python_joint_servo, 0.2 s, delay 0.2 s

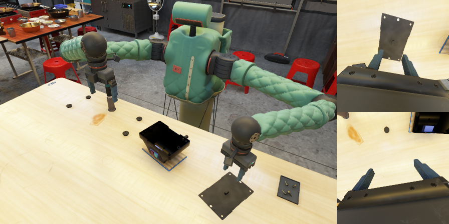R joints 100 30 -72 96 -79 111 -111, 757 -62 313, 0 0 -100, 0 100 0, 110. L joints 94 71 -83 106 -87 99 12, 713 497 138, 0 0 -100, -38 -93 0, 52. Torso joints 459. Camera 1282 542 797, -70 -40 -60, -50 86 2
right.servo_j([1.739, 0.530, -1.264, 1.675, -1.381, 1.937, -1.939])
right.gripper.move(0.110)
left.servo_j([1.642, 1.245, -1.457, 1.844, -1.510, 1.735, 0.218])
left.gripper.move(0.052)
torso.move(0.459)

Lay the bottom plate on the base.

right.servo_j([1.733, 0.533, -1.267, 1.682, -1.385, 1.931, -1.938])
left.servo_j([1.557, 1.256, -1.473, 1.862, -1.563, 1.648, 0.219])
left.gripper.move(0.032)
torso.move(0.465)
